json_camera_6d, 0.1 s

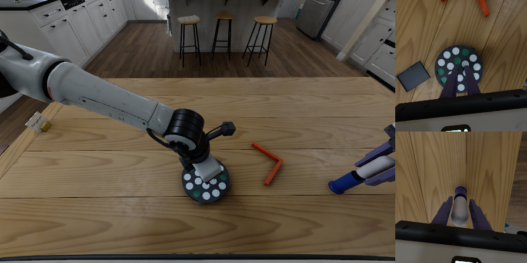R 498 122 444, -1 64 77, -17 76 -63, 46. L 34 130 485, 22 52 83, 51 66 -55, 20. Base. Head 0 50. Camera 545, 0 -64 -77
{"right": {"position": [0.498, 0.122, 0.444], "rotation": [0.985, 0.134, -0.104, -0.170, 0.755, -0.633], "gripper": 0.046}, "left": {"position": [0.034, 0.130, 0.485], "rotation": [0.833, -0.542, 0.115, 0.508, 0.664, -0.549], "gripper": 0.020}, "base": [0.000, 0.000, 0.000], "head": [-0.001, 0.873]}

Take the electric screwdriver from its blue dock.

{"right": {"position": [0.498, 0.122, 0.443], "rotation": [0.986, 0.134, -0.104, -0.170, 0.756, -0.633], "gripper": 0.006}, "left": {"position": [0.034, 0.130, 0.485], "rotation": [0.833, -0.542, 0.115, 0.508, 0.664, -0.549], "gripper": 0.020}, "base": [0.000, 0.000, 0.000], "head": [-0.001, 0.873]}
